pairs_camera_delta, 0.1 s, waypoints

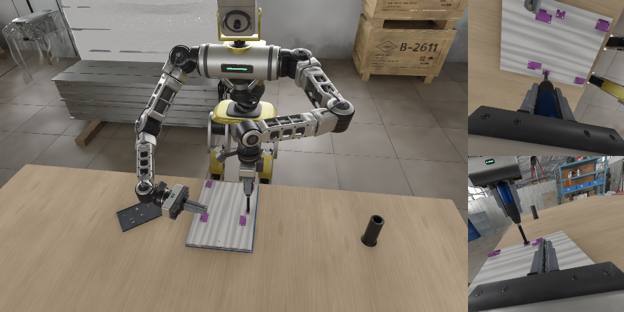R -101 176 979, 95 26 -17, -30 61 -73, 2. L 47 98 967, 3 77 64, 13 -63 76, 31. Base. Camera 1590, -3 -77 -63

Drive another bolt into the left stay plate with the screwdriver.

R: position x=+4 y=+3 z=+0 rotation rx=+0.2 ry=-0.4 rz=+0.5 grip=+3 | L: position x=+1 y=+6 z=+5 grip=-30 | base forward=+0 left=+0 turn_left=+0.0
